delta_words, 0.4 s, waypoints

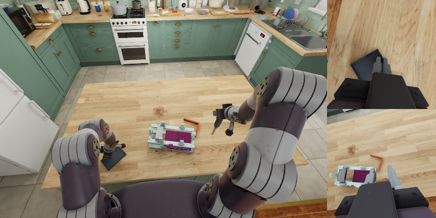R 302 599 478, -5 77 64, 100 0 7, 35. L -388 921 364, -43 90 -6, -14 0 99, 7. Base. Camera 950, 0 76 65, 100 0 0

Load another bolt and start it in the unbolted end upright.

R up 1 tipaway 0 close 10 L right 1 down 10 open 1 B500500500
